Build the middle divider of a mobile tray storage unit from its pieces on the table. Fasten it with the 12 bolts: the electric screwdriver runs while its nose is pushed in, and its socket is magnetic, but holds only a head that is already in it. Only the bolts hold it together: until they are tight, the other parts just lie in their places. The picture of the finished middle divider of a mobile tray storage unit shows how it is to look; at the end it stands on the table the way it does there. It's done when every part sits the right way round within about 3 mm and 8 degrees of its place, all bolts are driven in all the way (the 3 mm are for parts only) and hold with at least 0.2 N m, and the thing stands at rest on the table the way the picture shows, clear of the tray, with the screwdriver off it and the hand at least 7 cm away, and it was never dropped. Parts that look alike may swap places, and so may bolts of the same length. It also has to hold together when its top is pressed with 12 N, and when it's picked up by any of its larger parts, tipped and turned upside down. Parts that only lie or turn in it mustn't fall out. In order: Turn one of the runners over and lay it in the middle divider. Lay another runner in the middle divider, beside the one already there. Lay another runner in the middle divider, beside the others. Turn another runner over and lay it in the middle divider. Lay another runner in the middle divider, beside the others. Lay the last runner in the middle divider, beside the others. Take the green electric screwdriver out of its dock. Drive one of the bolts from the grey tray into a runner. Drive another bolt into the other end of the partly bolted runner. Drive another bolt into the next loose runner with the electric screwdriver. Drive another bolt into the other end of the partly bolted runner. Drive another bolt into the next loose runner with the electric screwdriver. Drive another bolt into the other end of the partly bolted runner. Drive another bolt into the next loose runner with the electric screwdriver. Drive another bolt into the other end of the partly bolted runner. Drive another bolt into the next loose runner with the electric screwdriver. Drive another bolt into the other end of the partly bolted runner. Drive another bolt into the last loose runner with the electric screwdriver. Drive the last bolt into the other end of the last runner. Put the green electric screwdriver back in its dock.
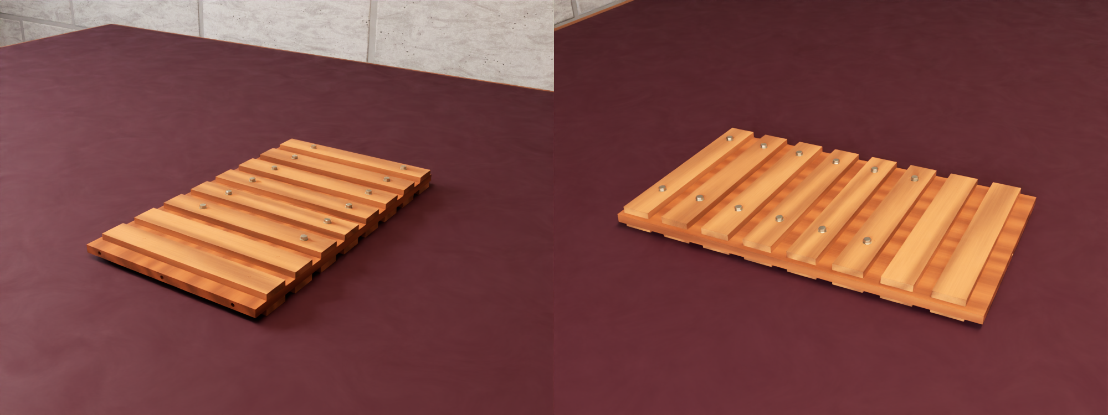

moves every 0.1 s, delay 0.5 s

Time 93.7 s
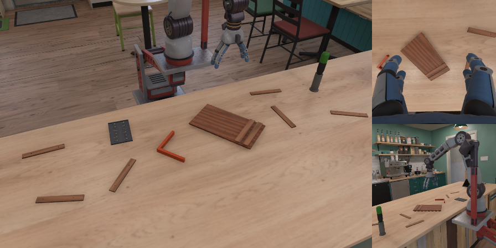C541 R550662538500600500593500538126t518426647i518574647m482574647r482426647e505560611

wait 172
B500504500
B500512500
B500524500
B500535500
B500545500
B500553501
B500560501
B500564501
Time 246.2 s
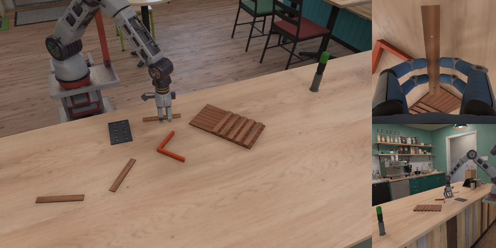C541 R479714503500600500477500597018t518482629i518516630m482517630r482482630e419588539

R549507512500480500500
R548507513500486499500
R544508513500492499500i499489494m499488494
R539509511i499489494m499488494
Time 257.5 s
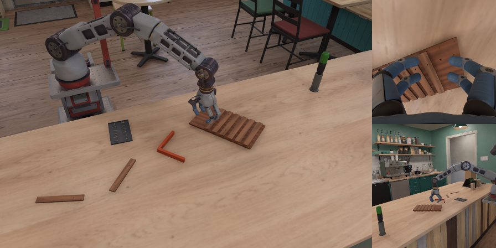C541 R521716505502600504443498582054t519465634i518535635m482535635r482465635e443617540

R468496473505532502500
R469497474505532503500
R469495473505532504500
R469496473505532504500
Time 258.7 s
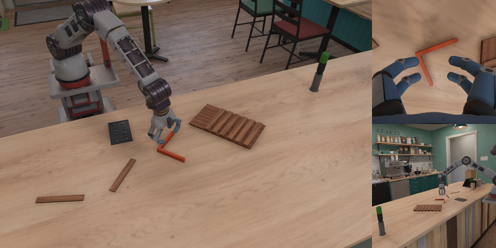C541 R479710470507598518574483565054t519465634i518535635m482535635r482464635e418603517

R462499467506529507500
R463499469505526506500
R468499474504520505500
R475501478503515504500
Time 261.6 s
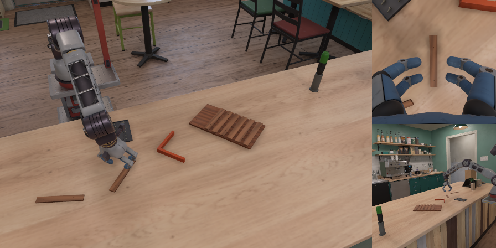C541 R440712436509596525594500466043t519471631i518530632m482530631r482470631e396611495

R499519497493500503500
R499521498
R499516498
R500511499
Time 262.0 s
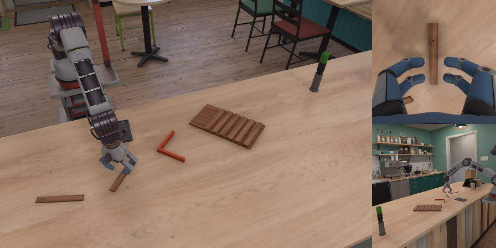C541 R439720434503600509594500466033t519476630i518525631m482525631r482474631e398608498

R500507500
R500504500
R500502500
hold
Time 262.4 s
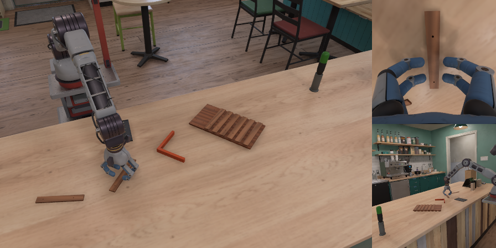C541 R439728432500600501594500466032t519476630i518524631m482524631r482476631e400610498

hold
hold
hold
hold
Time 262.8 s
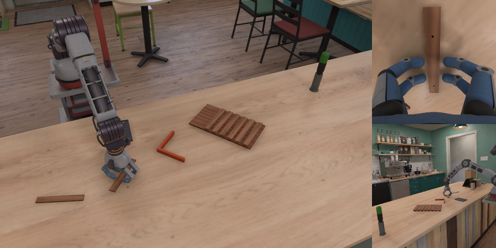C541 R439730432500600501594500466032t519476630i518524631m482524631r482476631e401612497

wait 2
R500501500
R500502500
R500503500
R500502500
R500502500
R500503500
R500503500
R500500500
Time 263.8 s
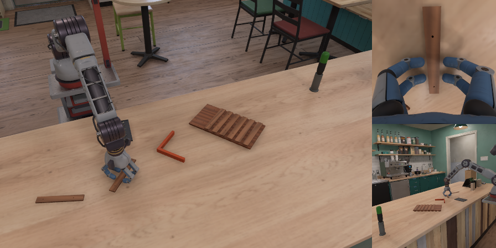C541 R439731432500600501594500466032t519476630i518524631m482524631r482476631e401612497

hold
hold
hold
hold
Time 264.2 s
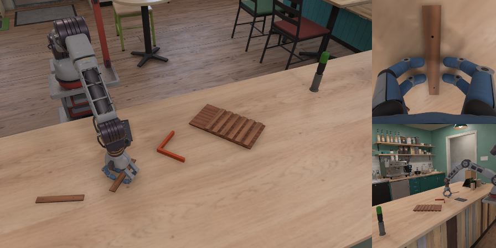C541 R439732432500600500594500466032t519476630i518524631m482524630r482476630e401613497

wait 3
R500502500
R500503500t500501500i500497500m500497500r500503500
Rt500503500i500495500m500495500r500505500
Ri500495500
Rt500504500i500495500m500495500r500505500
Ri500495500m500496500r500504500
Rt500503500r500501500
Rt500503500i500501500m500501500r500499500
Rt500504497i500492496m500492496r500508496
Rt500509495i500483491m500483491r500518491
Rt500513492i500477486m500477486r500523486
Ri500479488m500479488r500522488
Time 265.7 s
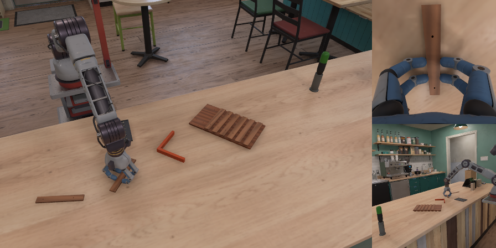C541 R439732432500600500594500466021t519480630i518518631m482518630r482481630e401613497

R500501501t499512493i500480488r500521488
R500499501t499511494i500480489m500480489r500520489
R500497501i500481490m500481490r500519490
R500494500t500510494i500482490m500482490
R500491500i500483491m500483491r500518491
R501487501t500509495i500484491m500484491r500516491
R506484506t500508495i500485492m500485492r500516492
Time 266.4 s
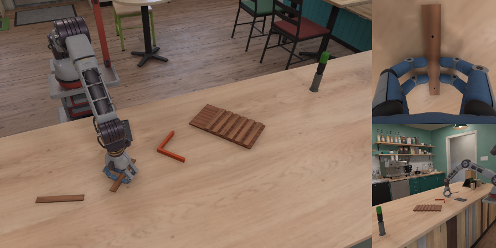C541 R439732432500600500594500466019t519482630i518517630m482517630r482482629e401613497

R512482512500498500500i500486492m500486492r500515492
R519482519500492500500t501507496i500487493m500486493r500514493
R525483525500485500500m500487493
R530485530500478500500
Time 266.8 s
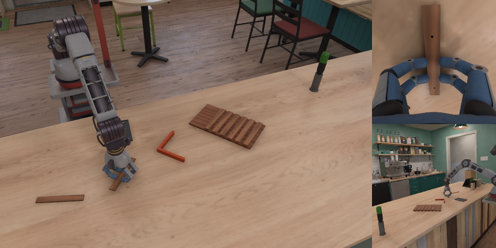C541 R439730432500600501594500466019t518482630i518517630m482517630r482482630e401611498

R533487532500472500500
R533490532500469500500
R531493532500468500500m500488494
R529495530500468500500t499506497i500488494r500513493
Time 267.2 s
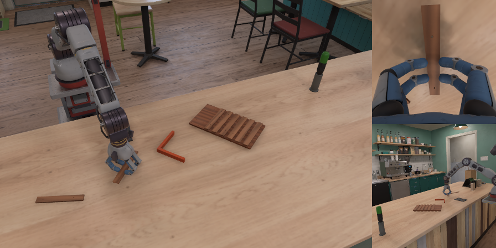C541 R443723437500600500596500470019t518482630i518517630m482517630r482482630e402606502

R528496528501468500500
R527497527501468500500i500489494m500489494
R527497526500468499500
R526497526500468499500i500490495m500490495r500512494
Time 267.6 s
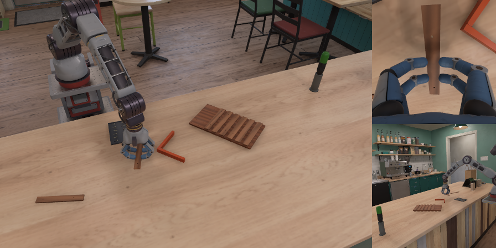C541 R457717450500600500600500508019t519482630i518516630m482517630r482482630e408601511

R526498526500468500500
R525498526500468500500
R525499525500469500500
R525500525500469500500t500506497
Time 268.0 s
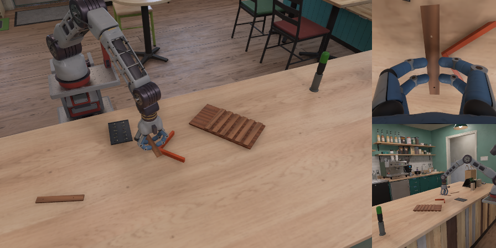C541 R468715463500600500585500553019t518481630i518516630m482516630r482482630e414599518

R526500525500468500500i500491495
R526500525501468500500
R526500526501468500500
R527500526500468499500
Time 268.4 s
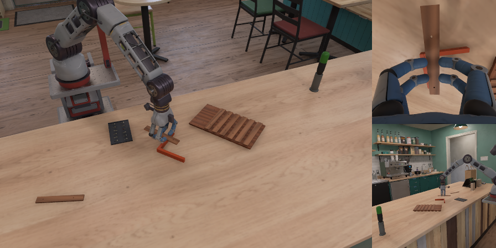C541 R479714474500600500551500586019t518481630i518516630m482516630r482482630e420599524

R527500527500468499500m499491496
R528502528500468500500
R529503529500468500500
R531504531500468499500m499491496
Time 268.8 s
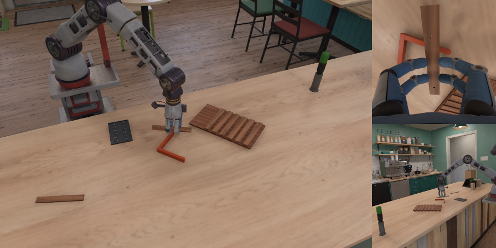C541 R490714484500600500507500600019t518481630i518516630m482516630r482482630e425600529

R534505534500469499500m499491496
R535506536500472500500m499491496r499512494
R534507535500477500500m499491496r499512494
R531509531500484500500m499491496r499512494
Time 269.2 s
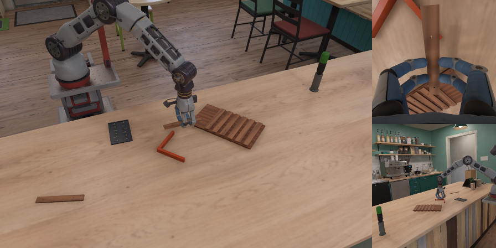C541 R501715496500600500460500592019t518481630i518516630m482516630r482482630e431603535

R526511526i499491496m499491496r499512494
R519512519i499491496m499491496r499511494
R513512513500500499500i499491496m499491496r499511494
R509511508i499491496m499491496r499511494
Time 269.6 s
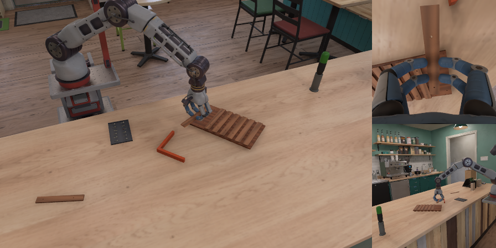C541 R515717510500600500424500565019t518481630i518516630m482516630r482482630e439609542

R505510505i499491496m499491496r499511494
R503508502i499491496m499491496r499511494
Ri499491496m499491496r499511494
Rt501505496i499491495m499491496r499511493
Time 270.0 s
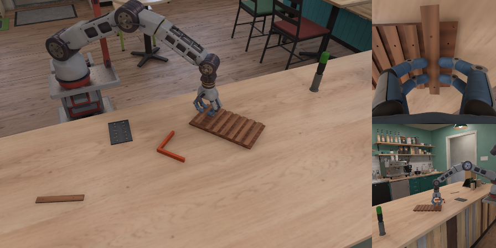C541 R526721521500600500416500554019t518481630i518516630m482517630r482482630e446618548

Ri499492495m499491496r499511493
Ri499492496m499491497r499511494
Ri499491495m499491496r499512493
Rt499506497i499489495m499489495r499513493
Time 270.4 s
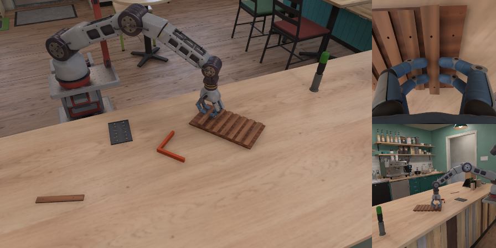C541 R529725524501600500415501553019t518481630i518516630m482517630r482482630e448621549

Ri499489494m499489494r499513492
Ri499489494m499489494r499513493
Ri499489494m499489494r499513493
Ri499489494m499489494r499513493
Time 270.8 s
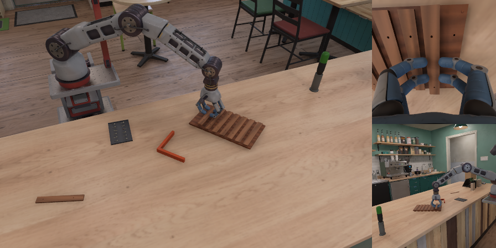C541 R529725524501600500416501554019t519481630i518516630m482517630r482482630e448621549

Ri499489494m499489494r499513493
Ri499489494m499489494r499513493
Ri499489494m499489494r499513493
R499501500i499489494m499489494r499513493
R499502501500501501500i499489494m499489494r499513493
R500502500i499489494m499489494r499513493
R500503500500501500500i499489494m499489494r499513493
R500503500i499489495m499489494r499513493
R500502500i499489495m499489494r499513493
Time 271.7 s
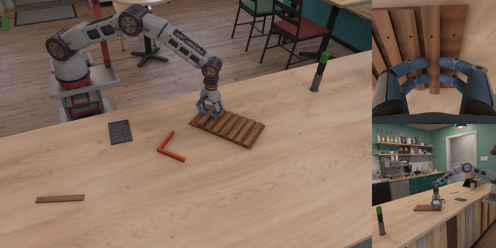C541 R529725523501600500416501554019t518481629i518516630m482517630r482482630e448621549

R500502500i499489495m499489494r499513493
R500502500i499490494m499489494r499513493
R500502500i498490494m499489494r499512493
R500502500i498490494m498489494r499512493
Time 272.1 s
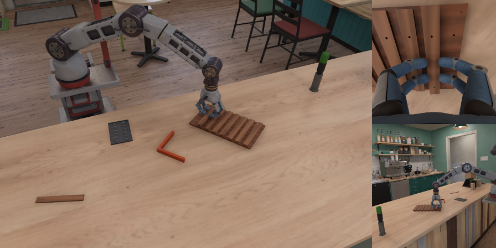C541 R529726524500600500416500554019t518481629i518516630m482517630r482482630e448622549

Rt501505498i498490495m498489494r498512493
R500502500i498490495m498489494r498512493
Ri498490495m498490494r498512493
R500502500i498490495m498490494r498512493
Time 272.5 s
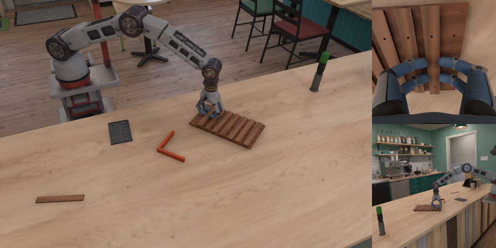C541 R529727524500600500416500555019t518481630i518516630m482517630r482482630e449622549

R500500500i498490494m498489494r498512493
Ri498490494m498489494r498513493
Ri498490494m498489494r498513493
Ri498490494m498489494r498513493
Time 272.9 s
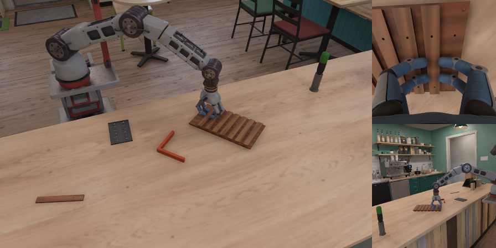C541 R529728524500600500416500555019t519481630i518516630m482517630r482482630e449623549

Ri498490495m498489494r498513493
Ri498490495m498489494r498513493
Ri498490494m498489494r498513493
Rt500504499i499493497m499493497r499509496
R500501500t500501499i500498499m500498499r500502499
Rt500499500i500501500m500501500r500499500
R500502499t500499500i500501500r500499500
Ri500502500
hold
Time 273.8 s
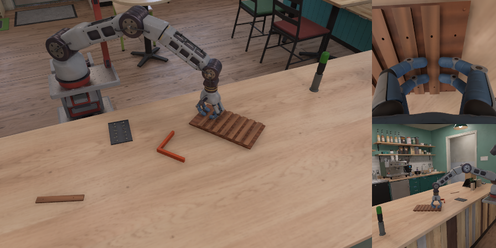C541 R529728524500600500416500555019t519481630i518516630m482517630r482482630e449623549

R501501501m500501500
Rt500500501r500500501
R500501501
R499501501
R499502501
R498501500
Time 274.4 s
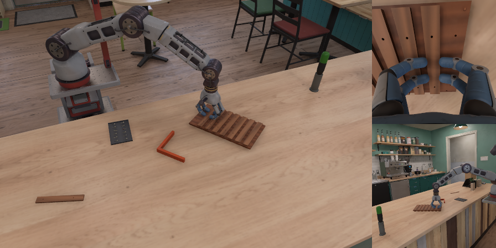C541 R529728523500600500416500555020t519481629i518517630m482517630r482482630e449623549

hold
R499502499
hold
R500501499
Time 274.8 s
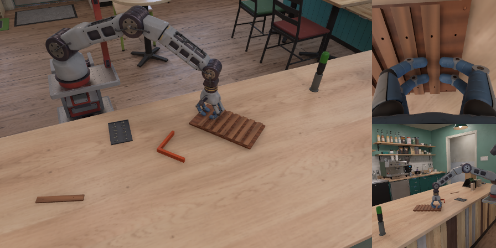C541 R529728524500600500416500555020t519481630i518518630m482518630r482482630e449623549

R500501499
R501501499t500501499
hold
R500502500
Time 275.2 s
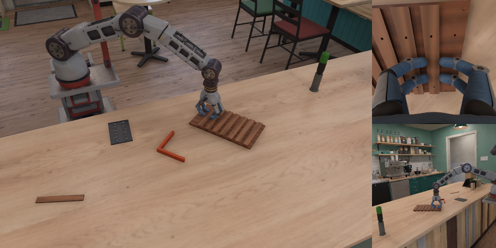C541 R529728524500600500416500555021t519481630i518518630m482518630r482481631e449623549

hold
Rm500499500
Rt500500501
hold
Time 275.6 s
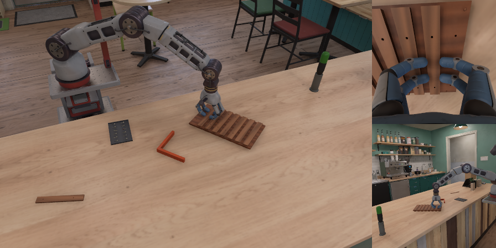C541 R529728523500600500416500555020t519482630i518518630m482518630r482483630e449623549

Ri500500501
hold
R499501501
R500500501
R500500500t499497500i500503499m500502500r500497499
R500500500m500503500r500496499
Rt500496500
Rt500498500i500501500r500499500
R500499500r500500501
R500498500
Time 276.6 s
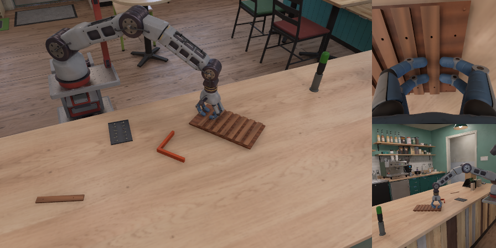C541 R529728524500600500416500555021t519481630i518518631m482518630r482482631e449623549

R500495500t501500500
R500492500t500501500
R500491500
R500492500
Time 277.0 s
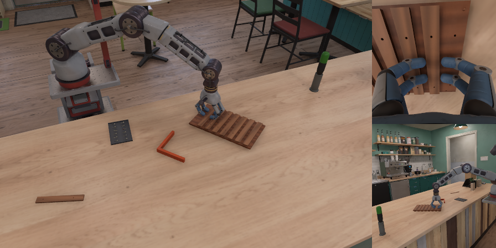C541 R529728524500600500416500555027t518478630i518521630m482521630r482479630e449623549

R500493500
R500495500
R500497500
hold
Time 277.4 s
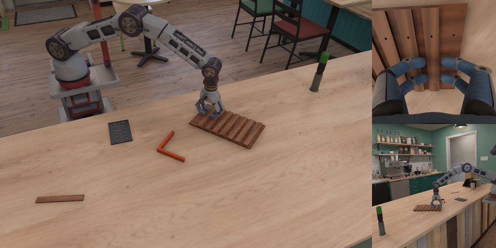C541 R529726524500600500416500555027t519478630i518521630m482521630r482479630e448622549

hold
hold
hold
hold
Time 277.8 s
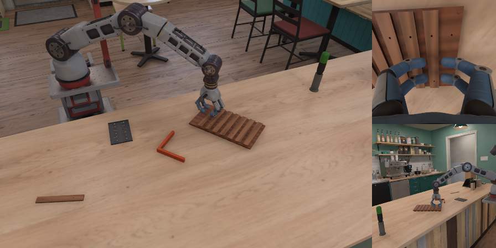C541 R529723524500600500416500555026t518479630i518521630m482521630r482479630e448620549

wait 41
R500499500t500499500i500502500m500502500r500498500
R496496497500502500500t500495500i500505500m500506500r500494500
R491491493500505500500t500492501i500509500m500509500r500491500
R485490487500509499500t500490502i500511502m500511502r500489502
R479491483500511499500t500490505i500510505m500510505r500490505
R472491477500515499500
R467491472501520499500t500497503
R462492467501525498500i500501501
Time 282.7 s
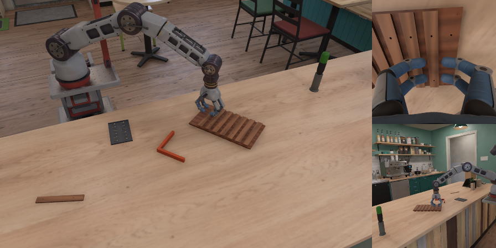C541 R528722523500600500417500556029t518477630i518523630m482523630r482477631e447619549

R460493466501528498500
R459493467501530498500
R459495467502531498500
R460495468502532498500
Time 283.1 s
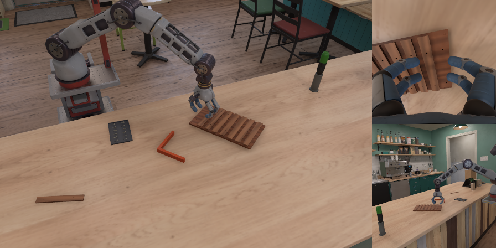C541 R520718516502600500427501568053t518465634i518534634m482535634r482465635e441611546

R462496469502532499500
R463496470503532499500
R464497470503533498500
R465497471503533498500
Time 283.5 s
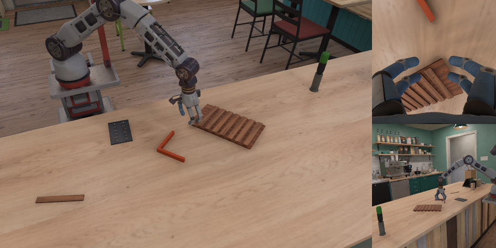C541 R503715502505600500460502591054t518465635i518535635m482536635r482464635e431600538

R467498472503532498500
R467498472504532498500
R466497472504532498500
R467497472504532498500
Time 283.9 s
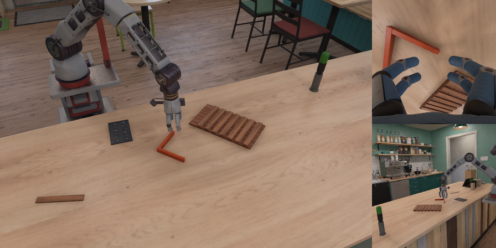C541 R487713489508600501506499600054t518465635i518535635m482536635r482464635e421594532

R468497473505532498500
R468498474505532498500
R468498474505532498500
R467498473505532498500
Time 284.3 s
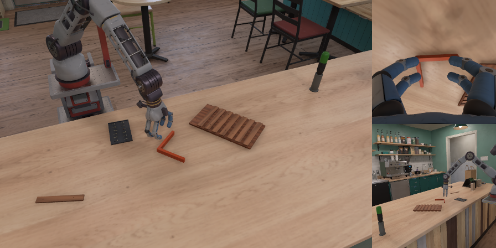C541 R473712477512599501552493585054t518465635i518535635m482536635r482464635e412590525

R467498473506532498500
R467497473506532498500
R467498473507532499500
R466498473507532499500
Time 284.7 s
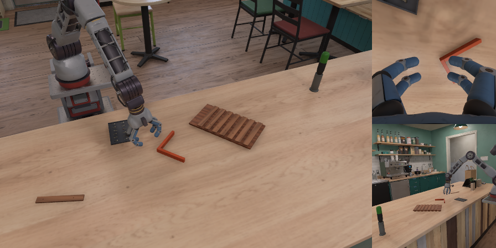C541 R459711465516599501585485551054t518465635i518535635m482536635r482464635e403589520

R465499472507531498500
R465499471507531498500
R465500470507532498500
R463499470508532498500
